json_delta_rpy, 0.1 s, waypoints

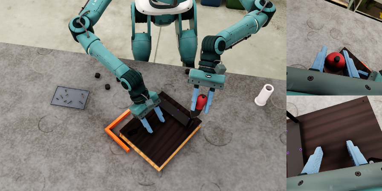R 649 -137 826, 48 39 -79, 63 -78 0, 56. L 695 -4 1006, 76 -27 -59, -26 -96 10, 33. Base. Camera 1154 -239 1830, -54 6 -84, 10 100 0

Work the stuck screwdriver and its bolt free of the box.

{"right": {"position": {"x": 0.9, "y": -0.7, "z": -16.3}, "rotation": {"roll": -0.8, "pitch": 1.0, "yaw": -0.1}}, "left": {"position": {"x": -6.7, "y": 2.7, "z": -3.4}, "rotation": {"roll": 0.8, "pitch": -0.5, "yaw": 0.0}, "grip": 0.09}, "base": {"forward": 0.0, "left": -0.1, "turn_left": 0.0}}
